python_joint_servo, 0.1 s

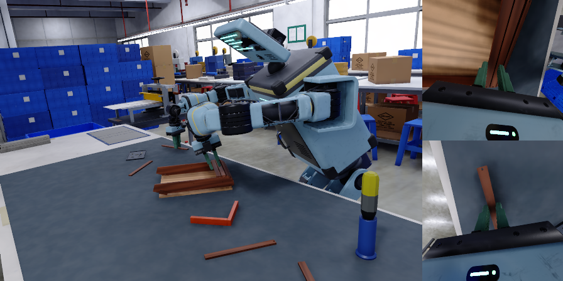R joints 107 70 -87 81 -93 79 -120, 515 -523 26, -1 0 -100, 75 66 0, 15. L joints 121 14 -99 96 105 -86 -16, 418 15 78, -28 4 -96, -95 11 28, 22. Torso joints 354. Base. Camera 663 1190 513, -19 -94 -27, -97 22 -8
right.servo_j([1.865, 1.214, -1.515, 1.406, -1.622, 1.387, -2.095])
right.gripper.move(0.015)
left.servo_j([2.114, 0.246, -1.720, 1.675, 1.837, -1.503, -0.284])
left.gripper.move(0.022)
torso.move(0.354)
base.move(0.000, 0.000, 0.000)

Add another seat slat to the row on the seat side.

right.servo_j([1.911, 1.231, -1.489, 1.433, -1.617, 1.460, -2.084])
right.gripper.move(0.008)
left.servo_j([2.158, 0.296, -1.699, 1.705, 1.869, -1.534, -0.309])
